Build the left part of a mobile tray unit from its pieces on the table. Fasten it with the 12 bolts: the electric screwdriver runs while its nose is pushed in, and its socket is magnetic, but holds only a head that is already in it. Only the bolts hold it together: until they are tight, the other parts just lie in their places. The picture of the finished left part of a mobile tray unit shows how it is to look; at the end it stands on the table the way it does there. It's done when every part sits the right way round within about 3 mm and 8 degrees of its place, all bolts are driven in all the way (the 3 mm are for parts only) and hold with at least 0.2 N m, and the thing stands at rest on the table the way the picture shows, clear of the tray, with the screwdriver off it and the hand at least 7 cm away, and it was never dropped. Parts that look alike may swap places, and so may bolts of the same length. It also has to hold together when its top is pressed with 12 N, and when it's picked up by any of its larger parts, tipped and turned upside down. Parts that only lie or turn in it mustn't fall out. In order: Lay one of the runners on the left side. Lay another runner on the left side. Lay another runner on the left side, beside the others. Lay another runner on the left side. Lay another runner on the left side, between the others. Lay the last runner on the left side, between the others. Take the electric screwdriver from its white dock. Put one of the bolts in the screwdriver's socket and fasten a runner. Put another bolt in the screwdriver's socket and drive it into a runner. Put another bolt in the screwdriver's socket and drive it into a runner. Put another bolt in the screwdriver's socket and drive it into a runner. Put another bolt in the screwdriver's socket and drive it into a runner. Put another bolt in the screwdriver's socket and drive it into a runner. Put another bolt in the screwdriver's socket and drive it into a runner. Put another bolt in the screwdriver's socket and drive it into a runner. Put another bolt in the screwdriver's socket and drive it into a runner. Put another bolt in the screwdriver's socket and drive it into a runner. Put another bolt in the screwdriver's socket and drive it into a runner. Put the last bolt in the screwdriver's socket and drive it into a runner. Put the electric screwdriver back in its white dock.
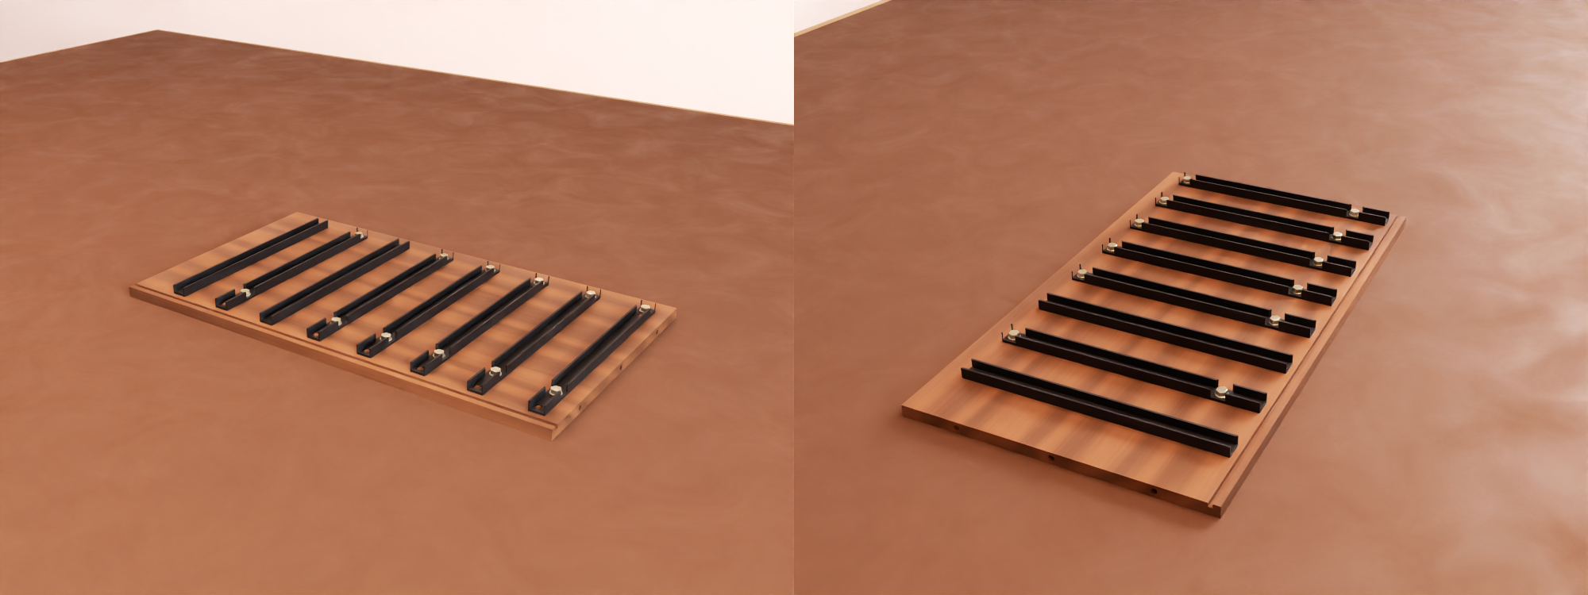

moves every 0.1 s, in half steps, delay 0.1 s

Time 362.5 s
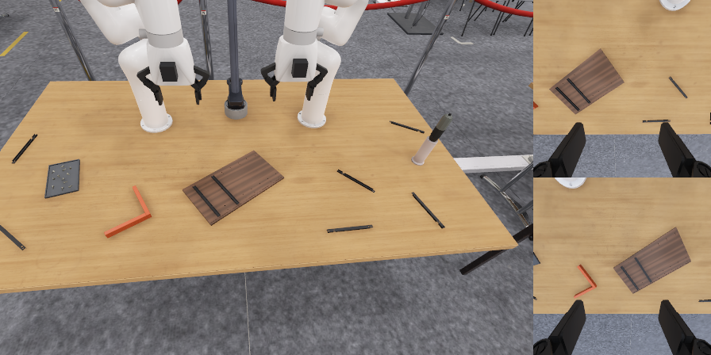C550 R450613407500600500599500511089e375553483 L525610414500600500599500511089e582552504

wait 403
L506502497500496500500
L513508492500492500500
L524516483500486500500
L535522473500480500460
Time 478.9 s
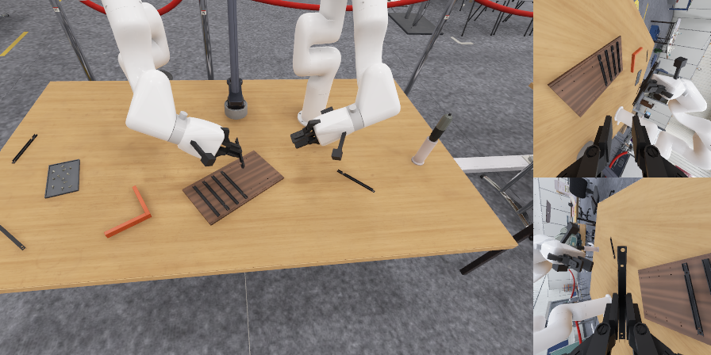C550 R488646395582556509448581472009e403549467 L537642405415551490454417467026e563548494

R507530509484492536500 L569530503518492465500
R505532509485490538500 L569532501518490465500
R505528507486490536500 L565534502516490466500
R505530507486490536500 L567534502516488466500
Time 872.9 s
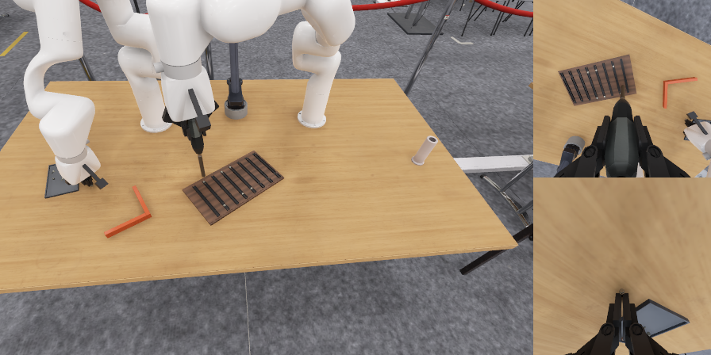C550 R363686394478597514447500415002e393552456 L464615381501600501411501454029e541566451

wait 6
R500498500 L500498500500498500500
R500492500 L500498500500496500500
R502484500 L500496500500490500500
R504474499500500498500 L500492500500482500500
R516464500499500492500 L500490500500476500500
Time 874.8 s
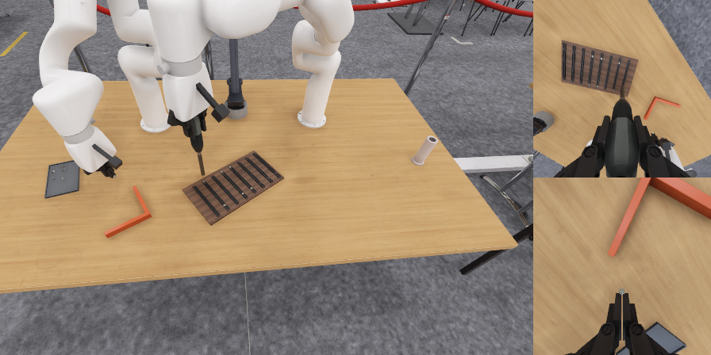C550 R392670391516599500454507412002e397548476 L464613381500600502443502418029e540566453

R598486494483494462500 L504506499500498500500
R598488494483494462500 L502502500
R598492492483494464500
R597496488483496464500 L500500500
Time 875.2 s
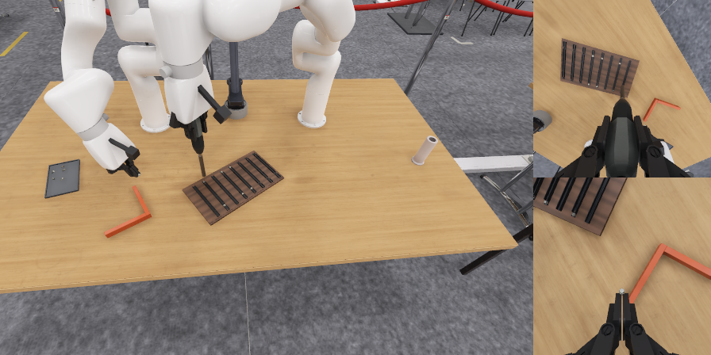C550 R413667389541590490460508409002e397548479 L465614381500600502443502418029e540565453

R597502490483496464500
R596506492481496462500
R594506492479496464500
R592504492482496466500
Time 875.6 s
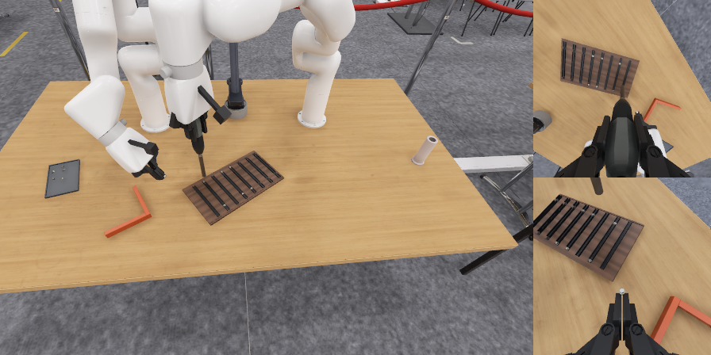C550 R433668388563575481465506406002e398549472 L465615381500600502443502418029e540565453

R589502487484498470500
R585502483487498475500
R576500482490498483500
R568496483493500489500
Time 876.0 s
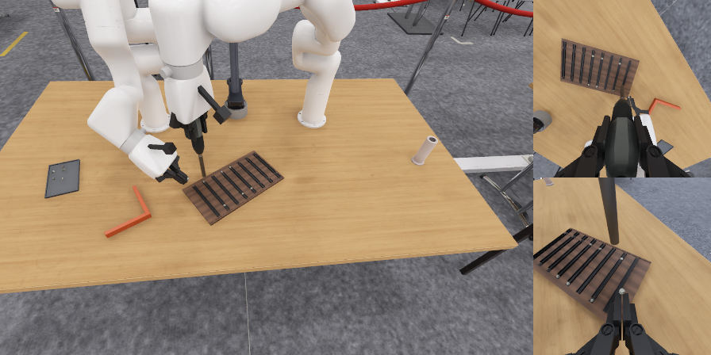C550 R451668384576560476468503405002e402550464 L465615381500600502443502418029e540565453

R549492488
R531490492
R517492494500500500500
R510496497
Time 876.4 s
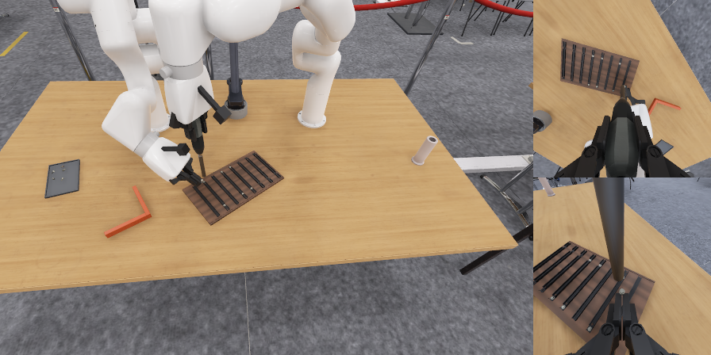C550 R459666382577558474467502406002e404550462 L465615381500600502443502418029e540565453

R504500499
hold
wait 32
L498502498
L494510497500502500500
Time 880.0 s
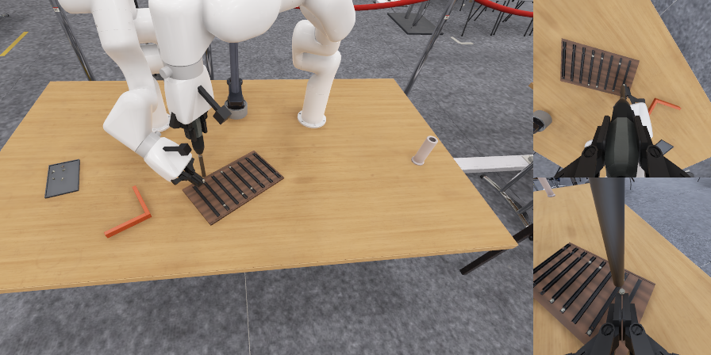C550 R459666382577558475467502405002e404550462 L465615381500600502443502418029e540565453

L494516499
L496514501500502500500
L498510500500502500500
L500508500
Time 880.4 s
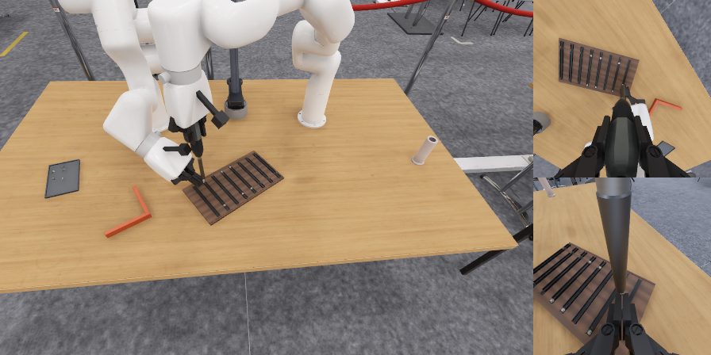C550 R459666382577558475467502405002e404550462 L464618380500600502442502419029e540566452

L500508500
L500504500
L500502498500496500500
L502502500500488500500
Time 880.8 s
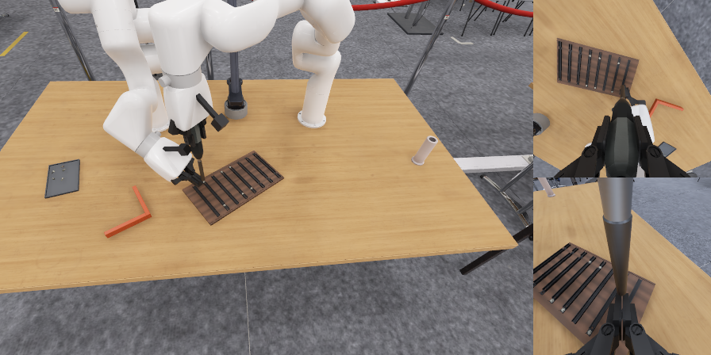C550 R459666382577559475467502405002e404550462 L464619380500600502442502419029e540566452

L502502500500484500500
L502500500500484500500
L500500500500484500500
L498500500500486500500
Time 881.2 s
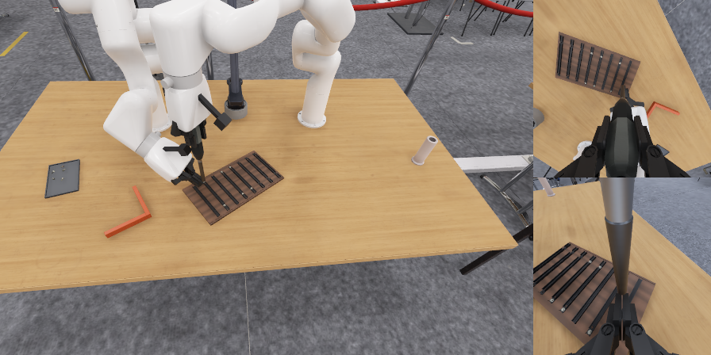C550 R459666382577559475467502405002e404550462 L464619380500600502451502413029e540566453

L498500500500490500500
hold
R500498500
R500502500
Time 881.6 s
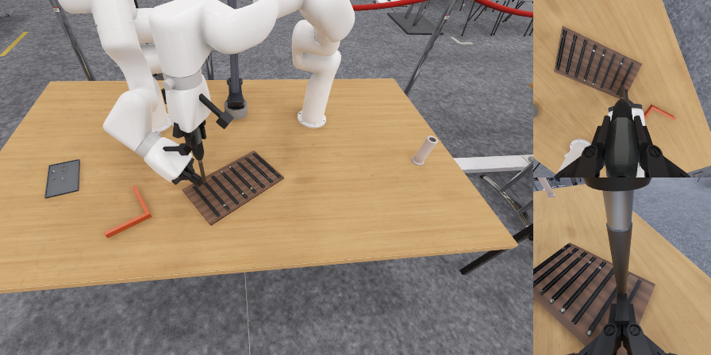C550 R459666382577558475467502405000e404550462 L464620380501600502457502410029e540566453

hold
R500500500 L500498500
hold
hold
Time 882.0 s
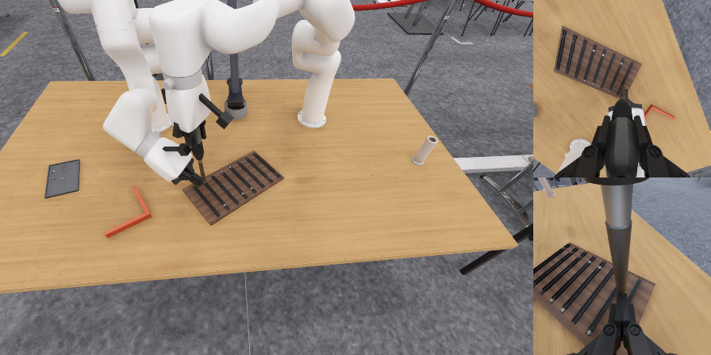C550 R459666382577558475467502405000e404550462 L464620380500600502457502410029e540566453

hold
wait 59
L506500503
L515502508
R504500501500498502500 L534504514
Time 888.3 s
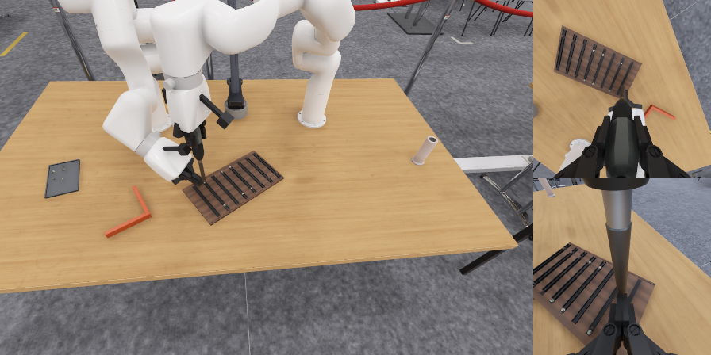C550 R459666382577558475467502405000e404550462 L465620381500600502457502410029e541564454

R510500503501496504539 L551506520
R525502507501492510500 L566508528
R539506509500490516500 L580512540
R554514513501484522500 L590518543
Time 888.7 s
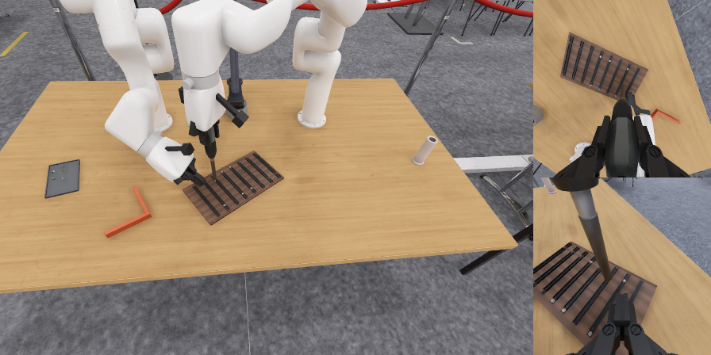C550 R463666383575562478471501404008e405550462 L476622386500600502457502410029e550556465

R560520515503480526500 L592524541
R562528514505480526500 L590532539
R554536513503482522500 L585534538
R540542511502486518500 L573534533
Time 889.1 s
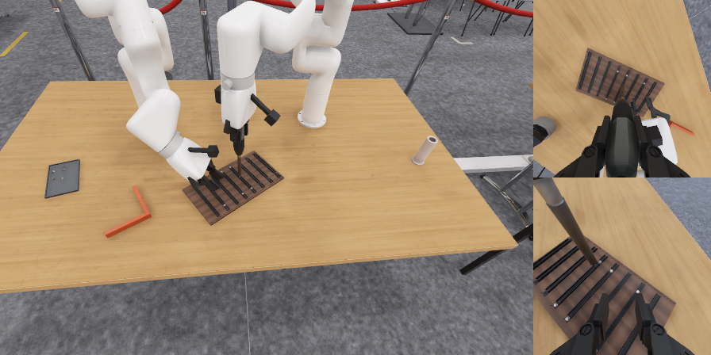C550 R475671386565575490485500401039e411552456 L495628394500600502457501410029e555550482

R527540507502490512500 L556534525
R515536504501494506500 L536534516
R507532505 L523536509
R500522500 L511528505
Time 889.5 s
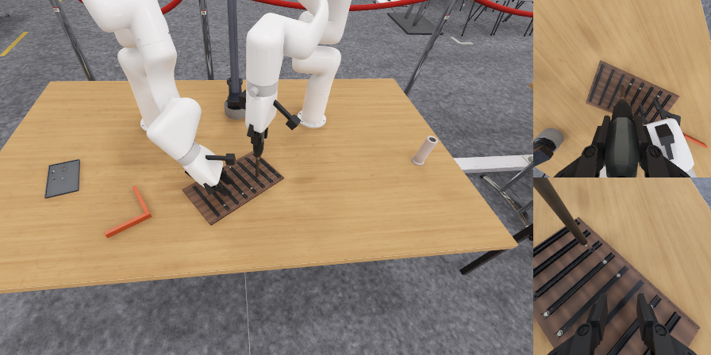C550 R480679387560580495492500400039e416556451 L505636399500600502457502410029e556549488

R500514498 L504522501
R498510498 L500514500
L500512502
R500502500 L500502500498500500500
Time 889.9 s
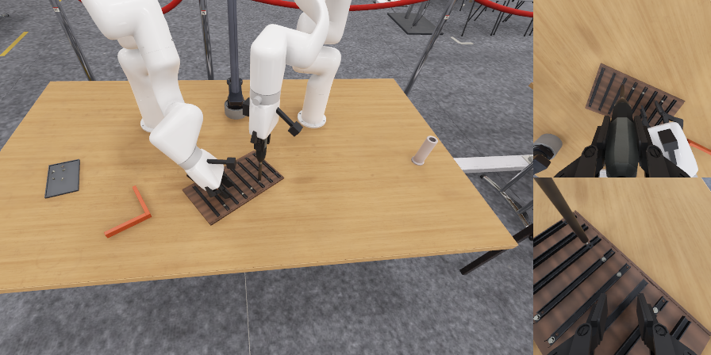C550 R480682387560580495492500400039e417556449 L506641399500600502457502410029e556549488

hold
hold
hold
hold
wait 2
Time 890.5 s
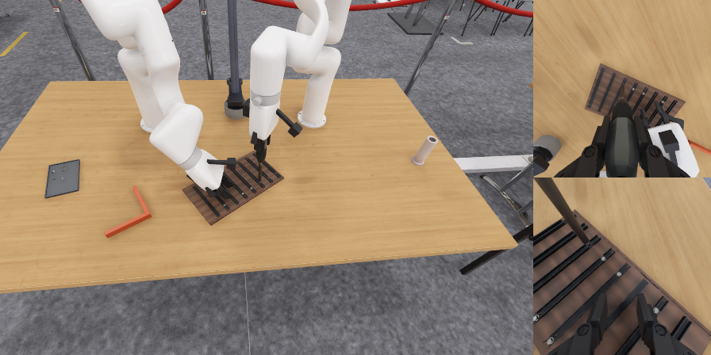C550 R480682387560580495491500400039e417556449 L506641399500600501457501410029e556549488

hold
hold
hold
hold
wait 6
